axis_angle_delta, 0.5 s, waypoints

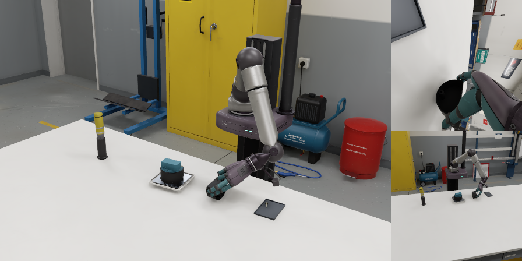R 501 172 52, 4 -78 -63, 100 4 1, 96, tips 15 -12 123, 23 106 124, 7 106 126, -10 40 66, -21 39 59. Base. Camera 1727 956 880, -74 -55 -38, -60 80 1

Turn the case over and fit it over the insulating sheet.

position: -0.1 1.7 1.7; rotation: 1.00 0.02 0.01 4.5; gripper: 9.6; thumb: 0.0 0.0 0.0; index: 0.0 0.0 0.0; middle: 0.0 0.0 0.0; ring: -0.1 0.1 0.0; little: 0.0 0.0 0.0
base: 0.0 0.0 0.0
